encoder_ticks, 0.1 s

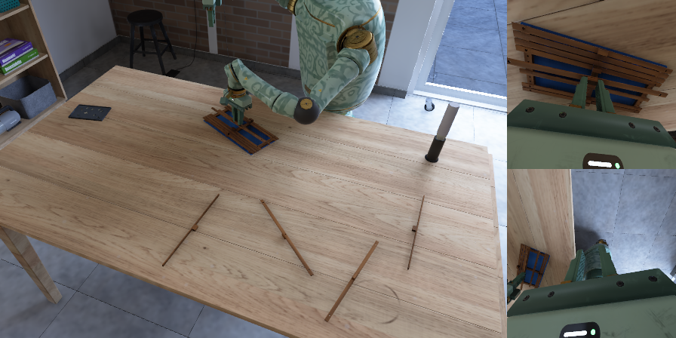R joints 122 60 -87 104 153 -133 -59, 490 -320 267, 1 0 -100, -45 -89 0, 27. L joints 77 28 -65 96 113 -129 -49, 529 130 58, 0 0 -100, 40 -91 0, 17. Torso joints 217. Base. Camera 916 1308 948, -26 -68 -68, -94 35 1
3436,2732,1053,3228,3786,531,1382,27,2920,2364,1305,3144,3339,580,1489,17,217,0,0,2048

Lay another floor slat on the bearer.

3435,2734,1054,3228,3785,532,1379,27,2920,2363,1305,3143,3339,580,1489,0,217,-1,10,2025
